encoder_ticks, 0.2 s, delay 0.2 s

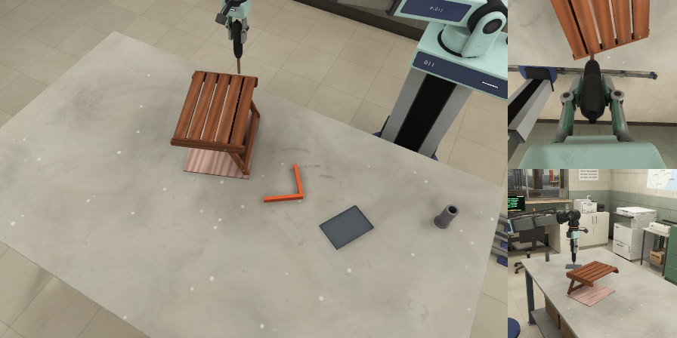R joints 53 104 165 165 -1 -104 -60, 505 -621 366, 0 0 -100, 11 -99 0, 30. Torso joints 675. Base. Camera 1379 -60 1177, -48 -27 -83, -50 87 0
2656,3229,165,165,2033,866,1367,30,675,0,0,2048

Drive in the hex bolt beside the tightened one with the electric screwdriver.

2656,3226,165,165,2033,869,1367,19,675,0,0,2048
